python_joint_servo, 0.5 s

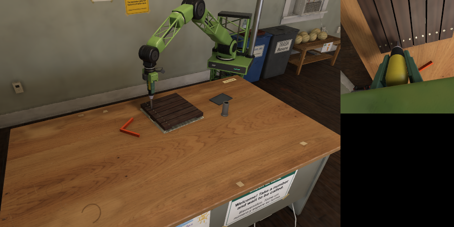R joints 12 52 66 0 62 19, 1036 -209 165, 0 0 -100, 51 86 0, 33. Torso joints 569. Base. Camera 2145 479 876, -74 -37 -56, -44 90 -1
arm.servo_j([0.210, 0.903, 1.154, -0.003, 1.086, 0.327])
arm.gripper.move(0.033)
torso.move(0.569)
base.move(0.000, 0.000, 0.000)

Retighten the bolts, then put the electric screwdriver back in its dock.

arm.servo_j([0.210, 0.907, 1.157, -0.004, 1.080, 0.332])
arm.gripper.move(0.000)
